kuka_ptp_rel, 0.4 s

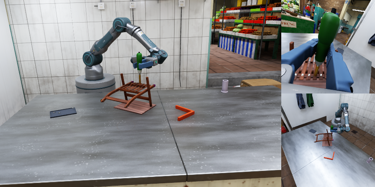R joints -58 44 86 -78 97 -48, 537 349 248, 69 -72 -8, -72 -70 1, 25. Torso joints 55. Base. Camera 1924 324 534, -95 3 -32, 5 100 -3

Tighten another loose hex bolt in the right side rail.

GRIP(0.0)
